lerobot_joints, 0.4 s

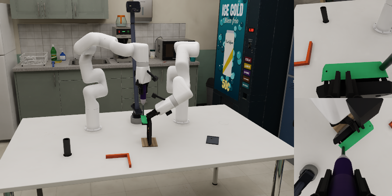R joints 28 -18 19 117 6 79 4, 311 -21 332, 1 2 -100, 66 -76 -1, 35. L joints 21 -1 2 137 73 60 -128, 397 9 196, -16 -83 -54, -98 19 0, 8. Camera 1999 -380 785, -94 21 -28, 22 98 0
{"right_j1.pos": 28.4, "right_j2.pos": -17.9, "right_j3.pos": 18.9, "right_j4.pos": 117.2, "right_j5.pos": 6.4, "right_j6.pos": 78.6, "right_j7.pos": 4.2, "right_grip.pos": 40, "left_j1.pos": 20.7, "left_j2.pos": -1.1, "left_j3.pos": 1.9, "left_j4.pos": 137.4, "left_j5.pos": 73.1, "left_j6.pos": 59.6, "left_j7.pos": -128.4, "left_grip.pos": 9}

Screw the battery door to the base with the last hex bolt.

{"right_j1.pos": 28.4, "right_j2.pos": -18.3, "right_j3.pos": 18.8, "right_j4.pos": 117.6, "right_j5.pos": 6.5, "right_j6.pos": 78.5, "right_j7.pos": 4.1, "right_grip.pos": 0, "left_j1.pos": 20.9, "left_j2.pos": -0.7, "left_j3.pos": 2.0, "left_j4.pos": 137.6, "left_j5.pos": 73.2, "left_j6.pos": 59.1, "left_j7.pos": -128.5, "left_grip.pos": 10}
